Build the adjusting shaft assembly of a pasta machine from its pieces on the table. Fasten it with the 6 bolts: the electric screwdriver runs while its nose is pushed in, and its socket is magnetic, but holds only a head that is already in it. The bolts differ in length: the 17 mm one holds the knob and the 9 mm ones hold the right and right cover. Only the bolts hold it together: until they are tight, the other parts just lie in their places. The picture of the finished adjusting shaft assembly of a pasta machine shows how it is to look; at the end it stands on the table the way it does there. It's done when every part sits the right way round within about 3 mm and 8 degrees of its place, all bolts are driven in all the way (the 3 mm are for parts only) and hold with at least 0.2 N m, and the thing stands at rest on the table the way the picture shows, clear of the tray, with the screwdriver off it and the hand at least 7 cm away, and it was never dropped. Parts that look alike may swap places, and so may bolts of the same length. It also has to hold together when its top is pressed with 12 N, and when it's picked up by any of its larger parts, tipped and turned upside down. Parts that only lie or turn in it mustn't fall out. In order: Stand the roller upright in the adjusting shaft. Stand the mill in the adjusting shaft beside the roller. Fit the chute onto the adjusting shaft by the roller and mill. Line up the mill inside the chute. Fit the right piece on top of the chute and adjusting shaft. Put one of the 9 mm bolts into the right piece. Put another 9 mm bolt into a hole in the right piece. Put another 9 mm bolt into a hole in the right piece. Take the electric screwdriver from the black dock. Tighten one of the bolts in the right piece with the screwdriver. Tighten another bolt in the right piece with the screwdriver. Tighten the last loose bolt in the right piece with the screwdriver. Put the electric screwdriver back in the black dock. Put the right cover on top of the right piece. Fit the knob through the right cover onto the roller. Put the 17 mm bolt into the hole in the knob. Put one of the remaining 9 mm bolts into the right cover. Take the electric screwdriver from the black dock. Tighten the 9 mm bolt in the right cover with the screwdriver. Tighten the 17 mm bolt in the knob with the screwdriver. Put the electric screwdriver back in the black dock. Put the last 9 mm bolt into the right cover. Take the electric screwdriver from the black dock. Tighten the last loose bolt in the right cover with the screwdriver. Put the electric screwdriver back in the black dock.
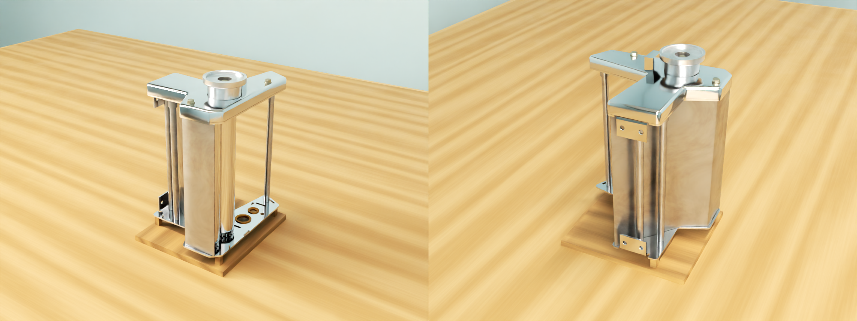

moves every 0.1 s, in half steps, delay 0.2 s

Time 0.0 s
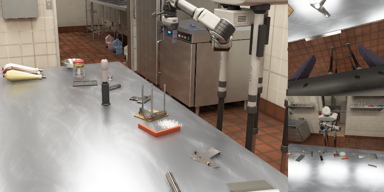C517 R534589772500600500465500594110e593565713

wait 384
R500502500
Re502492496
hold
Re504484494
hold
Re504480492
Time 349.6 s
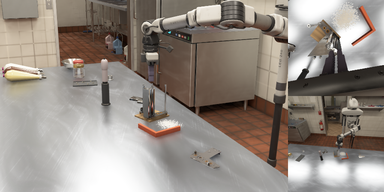C517 R507615669501600500520500402008e581537622

R504500510500436500500
R504500510500436500500
R504500510500438500504
R504500510500442500500
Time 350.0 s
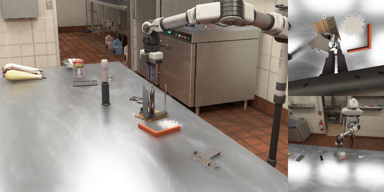C517 R507615672500600500563500422008e581535624

R504500512500450500500
R502500510500462500500
R502500506500476500500
R500500502500488500500
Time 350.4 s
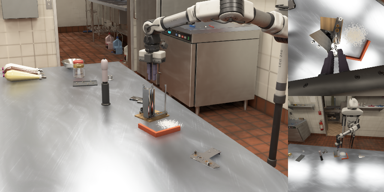C517 R508615674500600501588500453012e581532625

hold
hold
hold
hold
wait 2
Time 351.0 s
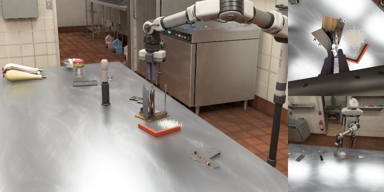C517 R508615674500600501592500460012e581532626

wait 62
R498502500500502500500
R488508494500510500500
R480516491500518500500
R478522489500518500500
R482528491500514500500
R490530496500508500500
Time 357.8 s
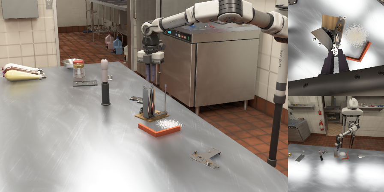C517 R506617673500600501589500454012e580534627

R496526500
R498514500
hold
hold
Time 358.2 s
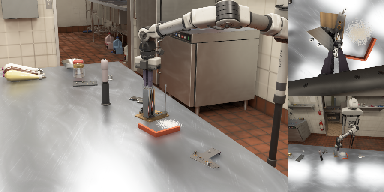C517 R503623672501600501585500448012e578538628

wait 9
R500502500
R502504500
R502506498
R500506498
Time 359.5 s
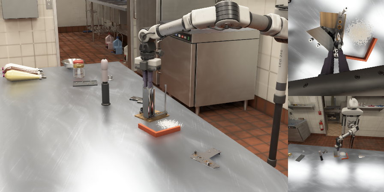C517 R503623672500600501586500448012e578539628

hold
R500504502
R500504500
R500504500
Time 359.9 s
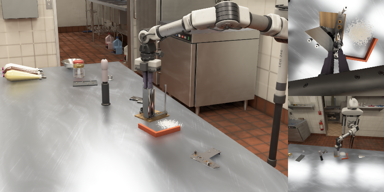C517 R503624672500600501586500448012e577539627

R500506498498500502500
R500500500500500500500
hold
hold
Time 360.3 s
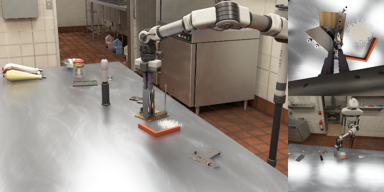C517 R503625672500600500585500448012e577539627

hold
hold
hold
hold
hold
hold
hold
R500502500
R500504500
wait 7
R500504500500500500488
hold
hold
